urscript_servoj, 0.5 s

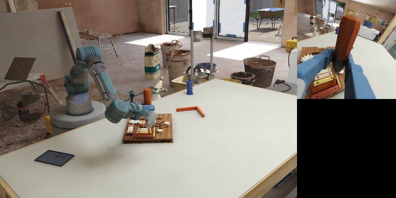R joints 16 52 69 60 104 51, 640 43 168, -21 94 -28, 98 22 0, 33. Torso joints 16. Base. Camera 1688 -878 713, -71 62 -34, 67 74 -5
servoj([0.2772, 0.9076, 1.2079, 1.0522, 1.8201, 0.8839])
rq_move(161)
set_torso([0.016])
set_base([0.000, 0.000, 0.0000])

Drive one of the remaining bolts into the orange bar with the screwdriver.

servoj([0.2810, 0.9041, 1.2146, 1.0514, 1.8236, 0.8806])
rq_move(200)
